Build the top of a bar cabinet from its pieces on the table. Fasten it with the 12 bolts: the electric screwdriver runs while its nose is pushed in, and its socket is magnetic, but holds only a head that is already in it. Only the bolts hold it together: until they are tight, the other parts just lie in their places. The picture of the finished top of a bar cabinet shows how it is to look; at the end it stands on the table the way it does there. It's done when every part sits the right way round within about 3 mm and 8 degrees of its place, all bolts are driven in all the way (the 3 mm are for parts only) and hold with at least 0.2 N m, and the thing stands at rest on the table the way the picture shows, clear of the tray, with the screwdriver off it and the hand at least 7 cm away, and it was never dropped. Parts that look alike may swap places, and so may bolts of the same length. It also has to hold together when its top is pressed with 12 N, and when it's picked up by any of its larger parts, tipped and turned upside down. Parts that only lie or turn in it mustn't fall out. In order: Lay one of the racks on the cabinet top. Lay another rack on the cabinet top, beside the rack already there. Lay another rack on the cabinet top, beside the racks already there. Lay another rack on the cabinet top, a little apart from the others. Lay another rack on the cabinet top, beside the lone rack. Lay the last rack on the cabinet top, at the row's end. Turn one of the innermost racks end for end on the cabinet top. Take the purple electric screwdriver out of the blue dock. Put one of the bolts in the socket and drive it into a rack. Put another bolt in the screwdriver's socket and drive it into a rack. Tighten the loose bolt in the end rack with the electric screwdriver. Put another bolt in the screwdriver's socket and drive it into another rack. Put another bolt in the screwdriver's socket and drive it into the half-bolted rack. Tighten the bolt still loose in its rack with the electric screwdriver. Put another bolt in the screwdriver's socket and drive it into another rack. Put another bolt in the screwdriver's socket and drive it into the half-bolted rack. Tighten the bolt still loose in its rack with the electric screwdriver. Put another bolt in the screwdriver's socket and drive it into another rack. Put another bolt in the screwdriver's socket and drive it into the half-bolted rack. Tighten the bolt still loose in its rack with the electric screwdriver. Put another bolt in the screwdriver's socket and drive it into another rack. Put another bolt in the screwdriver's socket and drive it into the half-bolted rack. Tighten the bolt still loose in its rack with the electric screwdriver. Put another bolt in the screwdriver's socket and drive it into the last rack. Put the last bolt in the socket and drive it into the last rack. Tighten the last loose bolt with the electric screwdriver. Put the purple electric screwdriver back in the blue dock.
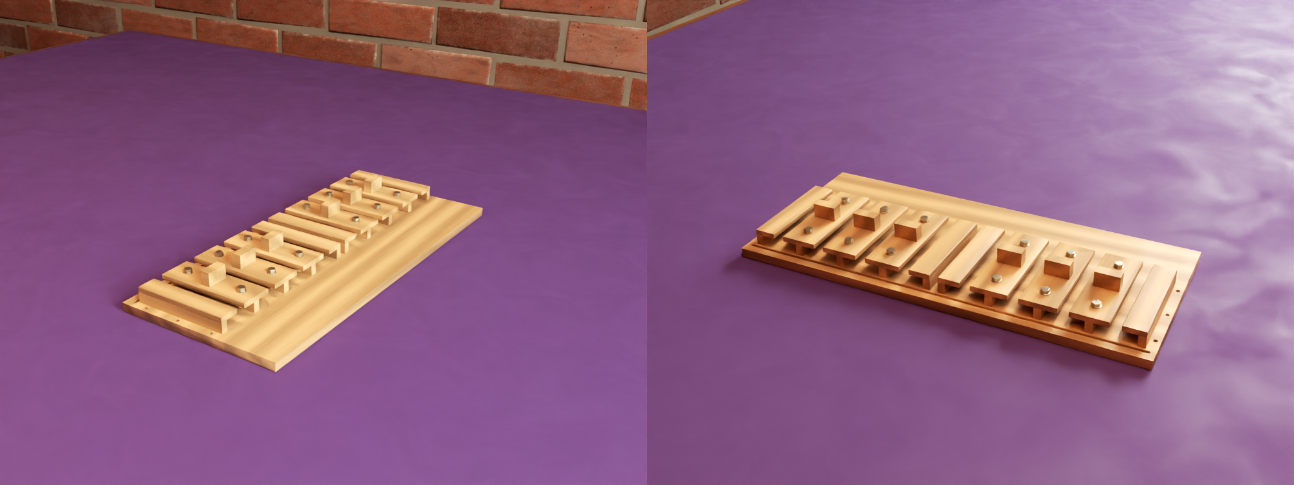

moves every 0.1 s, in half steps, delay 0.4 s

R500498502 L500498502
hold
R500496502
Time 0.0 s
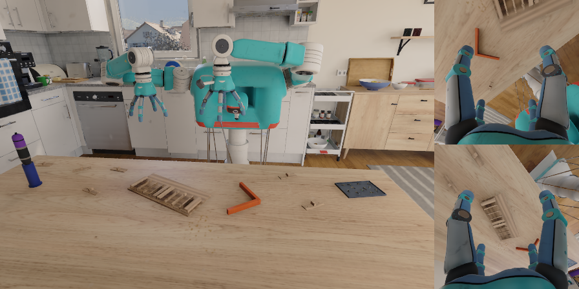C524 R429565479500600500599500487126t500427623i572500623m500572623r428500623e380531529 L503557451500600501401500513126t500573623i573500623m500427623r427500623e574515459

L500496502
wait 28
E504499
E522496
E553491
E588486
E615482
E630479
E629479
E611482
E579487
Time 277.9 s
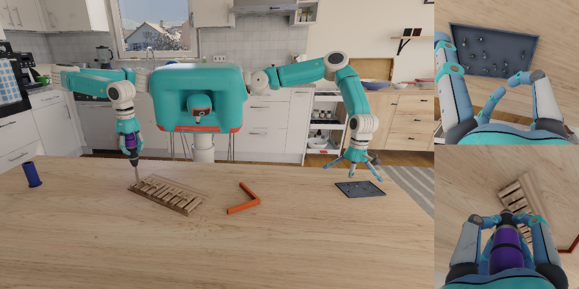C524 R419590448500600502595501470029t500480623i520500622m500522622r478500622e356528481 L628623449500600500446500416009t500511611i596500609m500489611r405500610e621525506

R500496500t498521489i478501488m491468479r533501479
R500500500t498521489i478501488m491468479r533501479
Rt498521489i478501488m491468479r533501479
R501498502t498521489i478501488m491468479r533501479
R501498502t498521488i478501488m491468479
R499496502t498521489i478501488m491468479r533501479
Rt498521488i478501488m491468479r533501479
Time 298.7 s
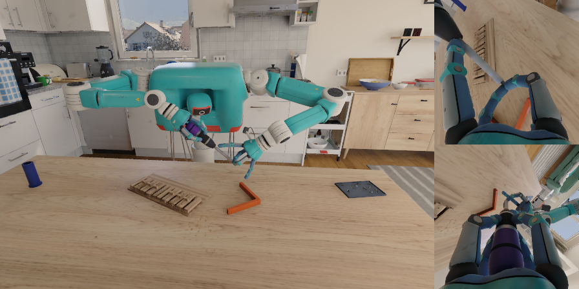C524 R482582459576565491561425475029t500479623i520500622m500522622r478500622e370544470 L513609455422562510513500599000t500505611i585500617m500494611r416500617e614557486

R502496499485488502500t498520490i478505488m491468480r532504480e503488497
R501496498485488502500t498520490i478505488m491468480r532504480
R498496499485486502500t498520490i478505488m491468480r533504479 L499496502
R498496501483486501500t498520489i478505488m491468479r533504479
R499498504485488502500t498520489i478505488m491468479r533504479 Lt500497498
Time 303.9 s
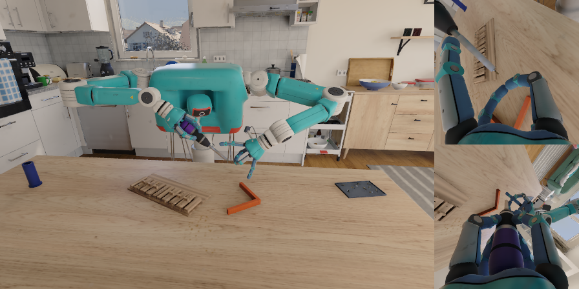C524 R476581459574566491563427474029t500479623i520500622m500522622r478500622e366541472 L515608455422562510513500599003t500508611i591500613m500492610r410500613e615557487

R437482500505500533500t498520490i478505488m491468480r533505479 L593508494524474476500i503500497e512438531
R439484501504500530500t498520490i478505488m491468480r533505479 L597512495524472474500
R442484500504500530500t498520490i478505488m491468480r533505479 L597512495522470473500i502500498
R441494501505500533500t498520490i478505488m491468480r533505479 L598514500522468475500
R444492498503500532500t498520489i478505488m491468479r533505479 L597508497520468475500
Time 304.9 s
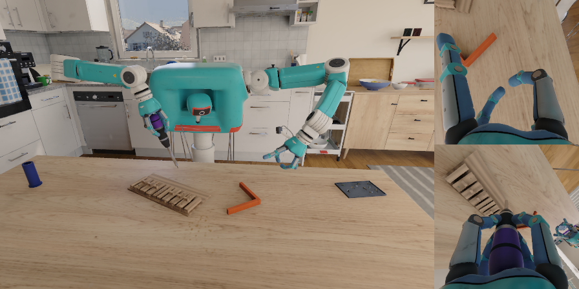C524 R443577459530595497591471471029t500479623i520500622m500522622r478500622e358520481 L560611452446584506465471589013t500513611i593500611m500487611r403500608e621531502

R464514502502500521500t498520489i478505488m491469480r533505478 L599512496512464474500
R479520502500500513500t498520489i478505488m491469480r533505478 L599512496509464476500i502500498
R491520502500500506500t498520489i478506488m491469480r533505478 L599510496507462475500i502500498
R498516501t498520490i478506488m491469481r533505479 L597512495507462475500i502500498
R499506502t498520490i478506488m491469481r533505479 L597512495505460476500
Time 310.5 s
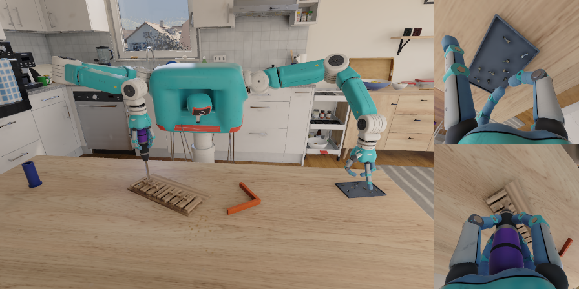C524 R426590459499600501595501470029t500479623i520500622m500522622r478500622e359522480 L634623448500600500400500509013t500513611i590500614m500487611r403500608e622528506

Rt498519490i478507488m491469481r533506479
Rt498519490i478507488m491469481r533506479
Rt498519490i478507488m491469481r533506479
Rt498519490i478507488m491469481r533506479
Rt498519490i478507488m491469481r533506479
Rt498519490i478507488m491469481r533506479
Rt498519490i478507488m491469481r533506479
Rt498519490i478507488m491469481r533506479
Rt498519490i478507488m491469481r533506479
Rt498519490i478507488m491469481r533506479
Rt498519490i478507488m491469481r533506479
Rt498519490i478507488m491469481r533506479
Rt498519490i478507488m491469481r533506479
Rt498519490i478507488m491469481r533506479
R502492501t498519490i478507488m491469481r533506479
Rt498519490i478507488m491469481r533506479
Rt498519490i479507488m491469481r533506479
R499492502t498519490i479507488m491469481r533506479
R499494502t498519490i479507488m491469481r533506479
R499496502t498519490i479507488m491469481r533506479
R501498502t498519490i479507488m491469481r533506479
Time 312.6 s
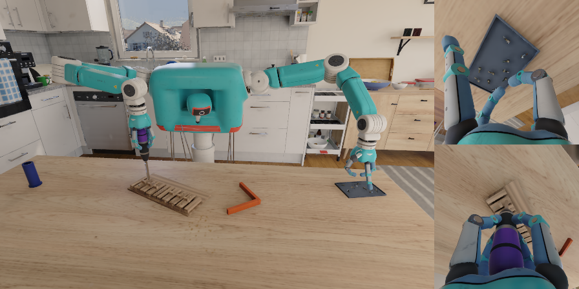C524 R427590459499600501595501470029t500479623i520500622m500522622r478500622e359522479 L634623448500600500400500509013t500513611i590500614m500487611r403500608e622528506

R501498502t498519490i479507488m491469481r533506479
R501498502t498519490i479507488m491469481r533506479
R499500502t498519490i479507488m491469481r533506479
Rt498519490i479507488m491469481r533506479
R499494502t498519490i479507488m491469481r532506479
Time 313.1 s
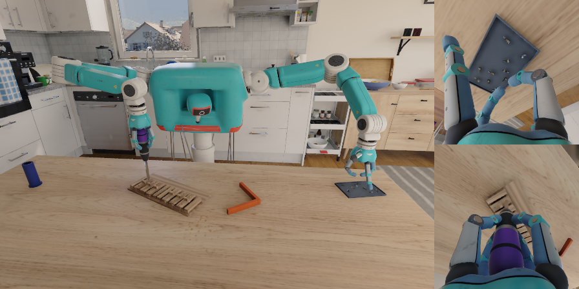C524 R427590459499600501595501470029t500479623i520500622m500522622r478500622e359522479 L634623448500600500400500509013t500513611i590500614m500487611r403500608e622528506

Rt498519490i479507488m491469481r532506479
Rt498519490i479507488m491469481r533506479
Rt498519490i479507488m491469481r533506479
Rt498519490i479507488m491469481r533506479
Rt498519490i479507488m491469481r532506479
Rt498519490i479507488m491469481r532506479
Rt498519490i479507488m491469481r533506479
Rt498518490i479507488m491469481r533506479
Rt498518490i479507488m491469481r533506479
Rt498518490i479507488m491469480r533506479
Rt498519490i479507488m491469480r532506479
Rt498519490i479507488m491469480r532506479
Rt498518490i479507488m491469481r533506479
Rt498518490i479507488m491469481r533506479
Rt498518491i479507489m491469481r533506479
Rt498518490i479507488m491469480r532506479
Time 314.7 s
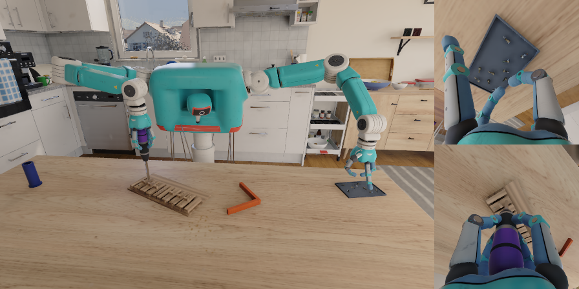C524 R427590459499600501595501470029t500479623i520500622m500522622r478500622e359522479 L634623448500600500400500509013t500513611i590500614m500487611r403500608e622528506

Rt498518490i479507488m491469480r532506479
Rt498518490i479507488m491469480r533506479
R500496500t498518491i479507489m491469481r533506479
Rt498518491i479507489m491469481r533507479
R501498502t498518491i479507489m491469481r533507479
R501500502t498518490i479508488m491469480r533507478
R499504502t498518490i479508488m491469480r532507479
R499506502t498518490i479508488m491469480r532507479
R499506502t498518491i479508489m491469481r532507480
Rt498518491i479508489m491469481r532507480
R499504502t498518491i479508489m491469481r532507480
Rt498518491i479508489m491469481r532507480
Rt498518491i479508489m491469481r532507480
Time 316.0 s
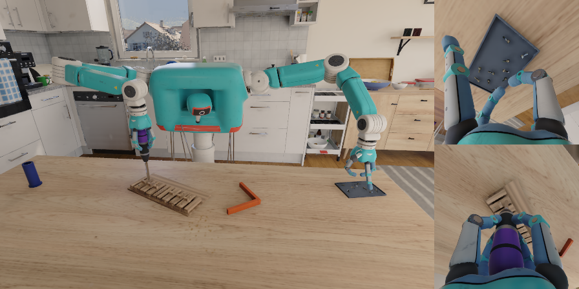C524 R427591459499600501595501470029t500479622i520500622m500522622r478500622e359523479 L634623448500600500400500509013t500513611i590500614m500487611r403500608e622528506

Rt498518491i479508489m491469481r532507480
Rt498518491i479508489m491469481r532507480
Rt498518491i479508489m491469481r532507480
Rt498518491i479508489m491469481r532507480
Rt498518491i479508489m491469481r532507480
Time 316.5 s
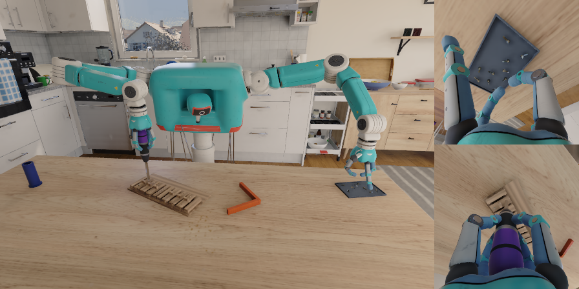C524 R427591459499600501595501470029t500479623i520500622m500522622r478500622e359523479 L634623448500600500400500509013t500513611i590500614m500487611r403500608e622528506

Rt498518491i479508489m491469481r532507480
Rt498518491i479508489m491469481r532507480
Rt498518491i479508489m491469481r532507480
Rt498518491i479508489m491469481r532507480
Rt498518491i479508489m491469481r532507480
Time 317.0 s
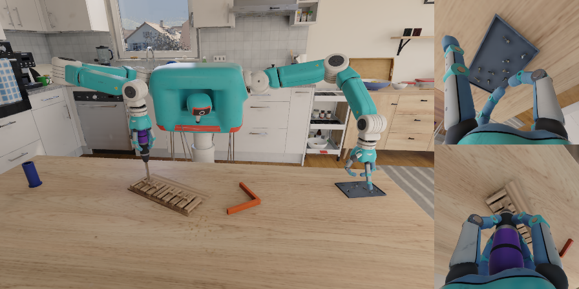C524 R427591459499600501595501470029t500479623i520500622m500522622r478500622e359523479 L634623448500600500400500509013t500513611i590500614m500487611r403500608e622528506

Rt498518491i479508489m491469481r532507480
Rt498518491i479508489m491469481r532507480
Rt498518491i479508489m491469481r532507480
Rt498518491i479508489m491469481r532507480
Rt498518491i479508489m491469481r532507480
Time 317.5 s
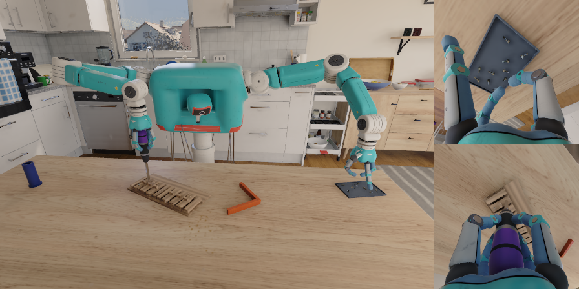C524 R427591459499600501595501470029t500479623i520500622m500522622r478500622e359523479 L634623448500600500400500509013t500513611i590500614m500487611r403500608e622528506

Rt498518491i479508489m491469481r532507480
Rt498518491i479508489m491469481r532507480
Rt498518491i479508489m491469481r532507480
Rt498518491i479508489m491469481r532507480
Rt498518491i479508489m491469481r532507480
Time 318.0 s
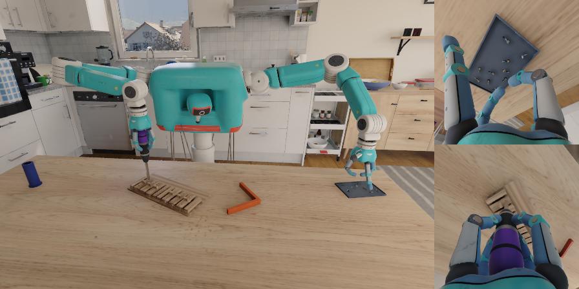C524 R427591459499600501595501470029t500479623i520500622m500522622r478500622e359523479 L634623448500600500400500509013t500513611i590500614m500487611r403500608e622528506

Rt498518491i479508489m491469481r532507480
Rt498518491i479508489m491469481r532507480
Rt498518491i479508489m491469481r532507480
Rt498518491i479508489m491469481r532507480
Rt498518491i479508489m491469481r532507479
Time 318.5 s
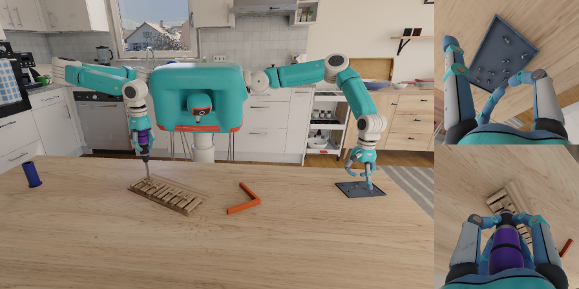C524 R427592459499600501595501470029t500479623i520500622m500522622r478500622e359523479 L634623448500600500400500509013t500513611i590500614m500487611r403500608e622528506

Rt498518491i479508489m491469481r532507479
R499502502t498518491i479508489m491469481r532507479
R499504502t498518491i479508489m491469481r532507480
R499506502t498518491i479508489m491469481r532507480
Rt498518491i479508489m491469481r532507479
R498504501t498518491i479508489m491469481r532507479
R498504501t498518491i479508489m491469481r532507479
Rt498518491i479508489m491469481r532507480
R499506502t498518491i479508489m491469481r532507480
Rt498518491i479508489m491469481r532507479
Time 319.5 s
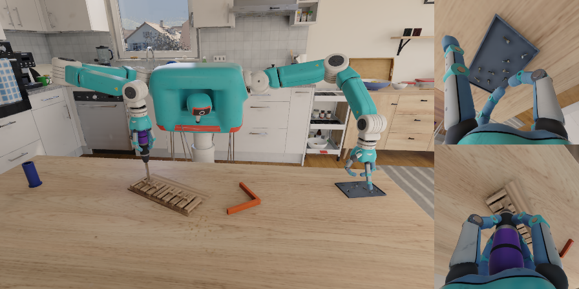C524 R427592459499600501595501470029t500479623i520500622m500522622r478500622e359523479 L634623448500600499400500509013t500513611i590500614m500487611r403500608e622528506

Rt498518491i479508489m491469481r532507479
Rt498518491i479508489m491469481r532507479
Rt498518491i479508489m491469481r532507479
R499506502t498518491i479508489m491469481r532507479
Rt498518491i479508489m491469481r532507479
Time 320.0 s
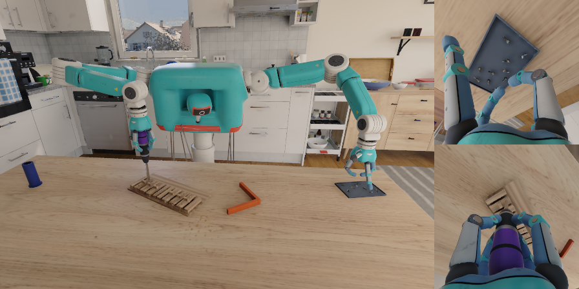C524 R427592459499600501595501470029t500479623i520500622m500522622r478500622e359524479 L634623448500600499400500509013t500513611i590500614m500487611r403500608e622528506

Rt498518491i479508489m491469481r532507479
Rt498518491i479508489m491469481r532507479
Rt498518491i479508489m491469481r532507479
Rt498518491i479508489m491469481r532507479
Rt498518491i479508489m492466477r534507476
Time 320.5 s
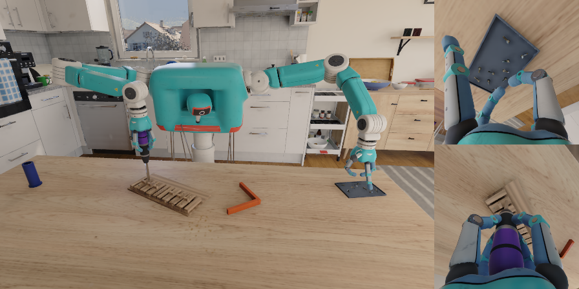C524 R427592459499600501595501470029t500479623i520500622m500522622r478500622e359524479 L634623448500600499400500509013t500513611i590500614m500487611r403500608e622528506

Rt498518491i479508489m492467478r533507478
Rt498518491i479508489m491469481r532507480
Rt498518491i479508489m491469481r532507480
Rt498518491i479508489m491469481r532507480
Rt498518491i479508489m491469480r532507480
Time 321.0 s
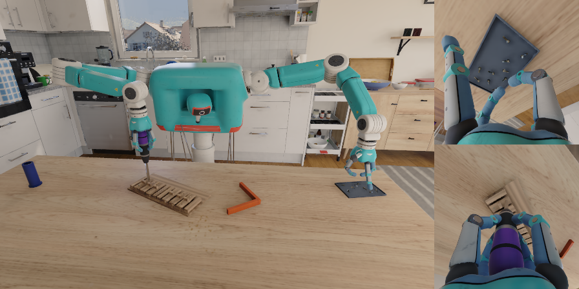C524 R427593459499600501596501471029t500479623i521500622m500521622r478500622e359524479 L634623448500600499400500509013t500513611i590500614m500487611r403500608e622528506

Rt498518491i479508489m491469480r532507480
Rt498518491i479508489m491469480r532507480
Rt498518491i479508489m491469481r532507480
Rt498518491i479508489m491469481r532507480
Rt498518491i479508489m491469481r532507480
Rt498518491i479508489m491469480r532507480
Rt498518491i479508489m491469480r532507480
Rt498518491i479508489m491469481r532507480
Rt498518491i479508489m491469481r532507480
Rt498518491i479508489m491469481r532507480
Rt498518491i479508489m491469480r532507480
Rt498518491i479508489m491469480r532507480
Rt498518491i479508489m491469481r532507480
Rt498518491i479508489m491469481r532507480
Rt498518491i479508489m491469481r532507480
Rt498518491i479508489m491469480r532507480
Rt498518491i479508489m491469480r532507480
Rt498518491i479508489m491469480r531507480
Rt498518491i479508489m491469481r531507480
Rt498518491i479508489m491469481r531507480
Rt498518491i479508489m491469481r531507480
Rt498518491i479508489m491469480r531507480
Rt498518491i479508489m491469480r531507480
Rt498518491i479508489m491469481r531507481
Rt498518491i479508489m491469481r531507481
Rt498518491i479508489m491469481r531507481
Rt498518491i479508489m491469481r531507481
Rt498518491i479508489m491469481r531507481
Rt498518491i479508489m491469480r531507480
Rt498518491i479508489m491469480r531507480
Rt498518491i479508489m491469481r531507481
Rt498518491i479508489m491469481r531507481
Rt498518491i479508489m491469481r531507481
Rt498518491i479508489m491469481r531507481
Rt498518491i479508489m491469481r531507481
Rt498518491i479508489m491469481r531507481
Rt498518491i479508489m491469481r531507481
Rt498518491i479508489m491469481r531507481
Rt498518491i479508489m491469481r531507481
Rt498518491i479508489m491469481r531507481
Rt498518491i479508489m491469481r531507481
Rt498518491i479508489m491469481r531507481
Rt498518491i479508489m491469481r531507481
Rt498518491i479508489m491469481r531507481
Rt498518491i479508489m491469481r531507481
Rt498518491i479508489m491469481r531507481
Rt498518491i479508489m491469481r531507481
Rt498518491i479508489m491469481r531507481
Rt498518491i479508489m491469481r531507481
Rt498518491i479508489m491469481r531507481
Rt498518491i479508489m491469481r531507481
Rt498518491i479508489m491469481r531507481
Rt498518491i479508489m491469481r531507481 L500498500
Rt498518491i479508489m491469481r531507481 L500504500
Rt498518491i479508489m491469481r531507481 L500510500500498500500
Rt498518491i479508489m491469481r531507481 L499522502
Rt498518491i479508489m491469481r531507481 L498530501500496500500
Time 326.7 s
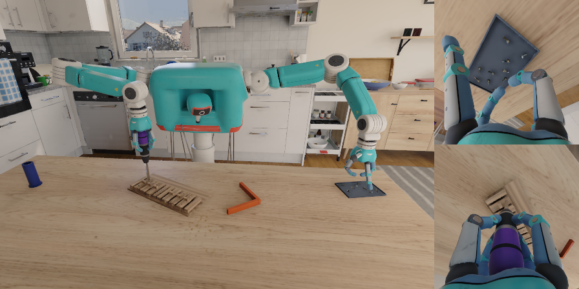C524 R427593459499600501595501470029t500479623i521500622m500521622r478500622e359524479 L634623448500600499400500509013t500513611i590500614m500487611r403500608e622528506

Rt498518491i479508489m491469481r531507481 L498530499
Rt498518491i479508489m491469481r531507481 L498528499500498500500
Rt498519491i479508489m491469481r531507481 L500522500500498500500
Rt498519491i479508489m491469481r531507481 L499516502
Rt498519491i479508489m491469481r531507481 L499510502
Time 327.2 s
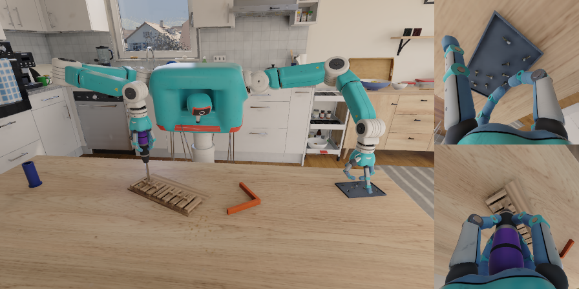C524 R427593459499600501595501470029t500479623i521500622m500521622r478500622e359524479 L634628448500600500400500507013t500513611i590500614m500487611r403500608e622531505

Rt498519490i479508489m491468480r531507480 L499508502
Rt498519490i479508489m491468480r531507480 L500504500
Rt498519491i479508489m491469481r531507481 L500502500
Rt498519491i479508489m491469481r531507481
Rt498519491i479508489m491469481r531507481 Lm500499501
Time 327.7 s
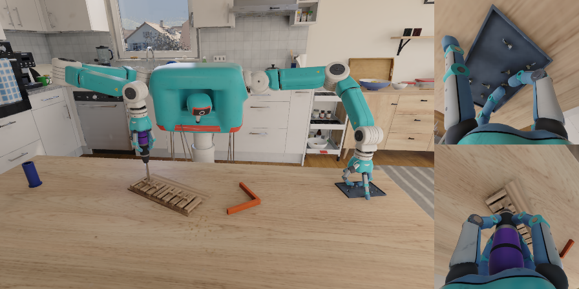C524 R427593459499600501595501470029t500479623i521500622m500521622r478500622e359524479 L634634448500600500400500506013t500513611i590500614m500487611r403500608e622536504

Rt498519490i479508489m491469480r531507481
Rt498519490i479508489m491468480r531507481 Lt500501502
Rt498519490i479508489m491469480r531507481 Lm500499502
Rt498519491i479508489m491469481r531507481 Lt500496501i506500495m500504501
R499502502t498519491i479508489m491469481r531507481
R500500500502498501500t498519491i479508489m491469481r531507481 Lt500496500m500504500
R500498500500494500500t498519490i479508489m491469480r531507481 Lt500496501m500504501
R498496501500492500500t498519490i479508489m491469480r531507481 Lt500496501m500504501
R491496503500494494500t498519490i479508489m491468480r532507480 Lt500496501m500504501
R482496503500496487500t498519490i479508489m491469481r532507480 Lt500501500m500500501
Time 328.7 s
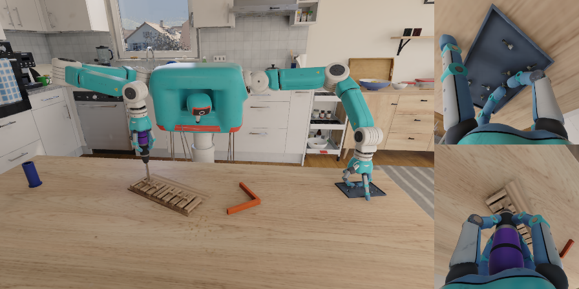C524 R427592459499600501595501470029t500479623i521500622m500521622r478500622e359524479 L634635447500600499400500506007t500510611i593500612m500490611r403500608e622537504

R470498502498498479500t498519490i479508489m491469481r532507480 Lt500499499m500503498r501500501
R462500503498498470500t498519490i479508488m491469480r531507480 Lt500498497i498500502m500504496r503500503
R455504504499500468500t498519490i479508489m491469480r532507480 Lt500497498i496500503r504500504
R457506504499500468500t498519490i479508489m491468480r532507480 Li495500504r505500504
R457508504499500468500t498519490i479508489m491469480r533507479 Lm500504498
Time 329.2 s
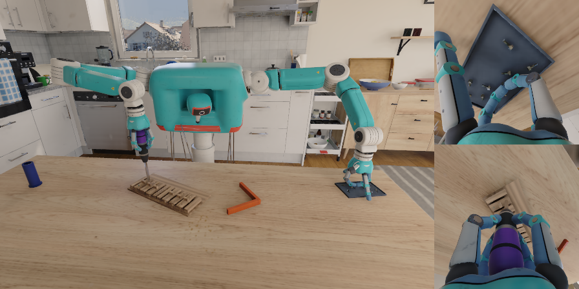C524 R425592459504600500597496475029t500479623i521500622m500521622r478500622e356524482 L634635447500600499400500506000t500505611i596500609m500494611r403500608e622536504

R457510504499500468500t498519490i479508489m491468480r533507479 Li495500504r502500502
R462514503499500468500t498519490i479508489m491468480r533507479 L499498502i495500504
R464514502498500470500t498519490i479508489m491468479r533507479 L499494502i496500503
R473512500499500477500t498519490i479508489m491467479r532507479 L499490502i498500501r501500501
R484508499498500485500t498519490i479508488m492467478r532507479 L502486501t500497498m500505496r502500501
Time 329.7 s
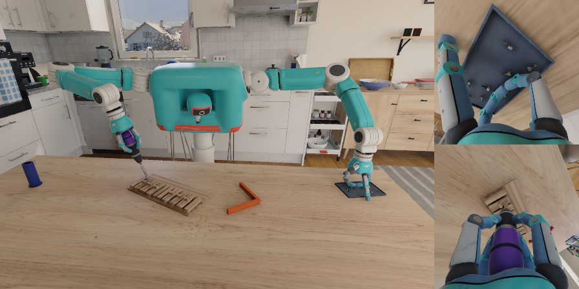C524 R414593459532595499592469476029t500479623i521500622m500521622r478500622e340529501 L634635447500600500400500506000t500506610i591500613m500494610r409500613e622537504

R494502500t498519490i478508489m492467479r533507479 L502486501t500496498i498500501m500506496r502500502
R499500502501500498500t498519490i478508488m491468479r533507478 L500488500t500496497i495500503m500507495r503500502
R502498501t498519490i478508489m491468479r533507479 Li494500503r505500504
Rt498519490i478508489m491468479r532507480 L500494500t500495497i494500503
Rt498519490i478508489m491467479r532507480 Li494500503r505500503
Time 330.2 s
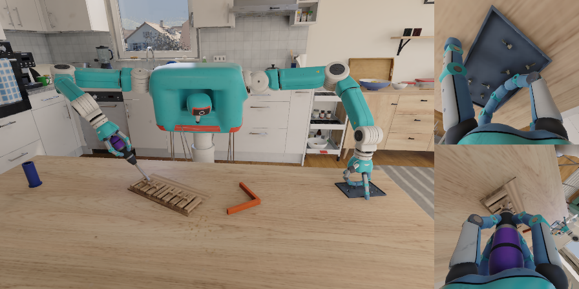C524 R406597459553585498582448476029t500479623i521500622m500521622r479500622e334532514 L634633448500600500400500506000t500505610i587500616m500494610r410500614e622535504

Rt498519490i478508488m491467479r532507479 Li495500503m500508494r502500501
Rt498519490i478508488m491468479r532507479
Rt498519490i478508488m491468479r532507479 Li496500502r502500501
Rt498519490i478508488m491468479r532507479 Lr503500502
Rt498519490i478508488m491468479r532507479
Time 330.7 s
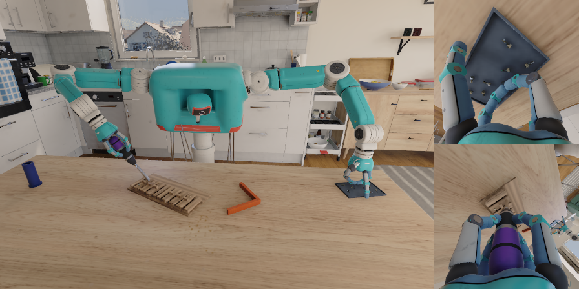C524 R406597459554584498582448476029t500479623i521500622m500521622r479500622e333532515 L634632448500600500400500506000t500505610i580500619m500494611r416500618e622534504

Rt498519490i478508488m491468479r532507479
Rt498519490i478508488m491468479r532507479 Lt500496497
Rt498519490i478508488m491468479r532507479 Lr499500499
Rt498519490i478508488m491468479r532507479
Rt498519490i478508488m491468479r532507479 Lr499500499
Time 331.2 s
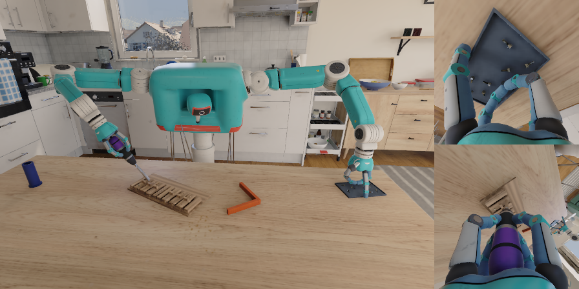C524 R406597459554584498582448476029t500479623i521500622m500521622r479500622e333532515 L634632447500600500400500506000t500505610i576500621m500494611r419500620e622534504

Rt498519490i478508488m491468479r532507479 Lt500497497m500508494r501500500
Rt498519489i478508488m491468479r532507479 Lt500497498m500507495r503500501
Rt498519489i478508488m491468479r532507479 Lt500498498m500506496
Rt498519490i478508489m491468479r532507480 Li501500500m500505496r503500501
Rt498519490i478508488m491468479r532507479 Lt500498499i502500499r501500500
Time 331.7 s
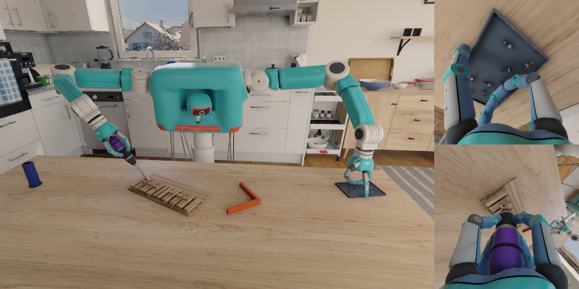C524 R406597459554584498582448476029t500479623i521500622m500521622r479500622e333532515 L634632447500600500400500506000t500505610i576500621m500494611r419500620e622534504

Rt498519490i478508488m491468479r532507479 Li503500499m500504497r498500499
Rt498519490i478508488m491468479r532507479 Lt500499499i503500498
Rt498519490i478508489m491468479r532507480 Li503500498r496500498
Rt498519490i478508489m491468479r532507480 Li503500498r497500498
Rt498519490i478508488m491468479r532507479 Li503500498r497500498
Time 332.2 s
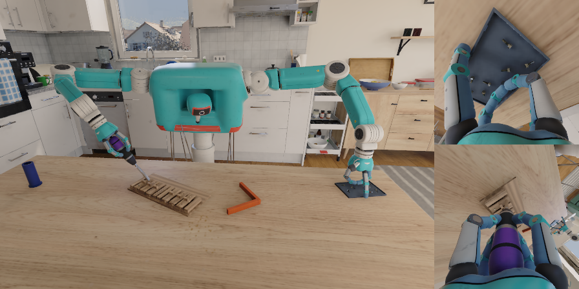C524 R406597459554584498582448476029t500479622i521500622m500521622r479500622e333532515 L634632447500600500400500506000t500505610i577500621m500494611r423500621e622534504

R499494502t498519490i478508488m491468479r532507479 L500492500i503500499r497500499
R498490501t498519490i478508488m491468479r532507479 L499484502
R491482502t498519490i478508488m491467479r532507480 L498470501
R489474501t498519490i478508488m491467478r532507479 L493462502499502502500
R497468497500502508500t498519490i478508488m491467478r532507479 L474462503500510506500i500500499
